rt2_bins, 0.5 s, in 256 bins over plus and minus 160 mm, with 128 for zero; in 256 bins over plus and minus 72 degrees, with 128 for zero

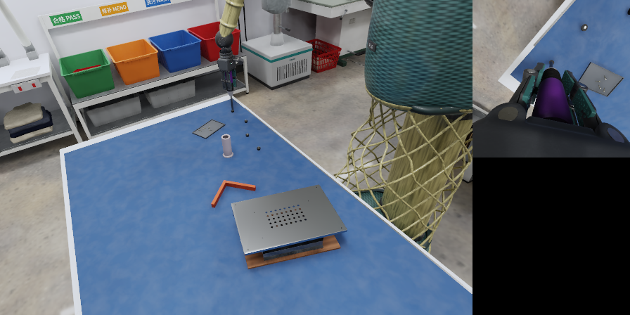R 704 -431 160, -1 0 -100, 60 80 0, 34. Base. Camera 724 1043 831, -1 -79 -61, -99 8 -9

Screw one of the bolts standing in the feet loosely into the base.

0 128 129 128 127 128 154 199 128 128 128
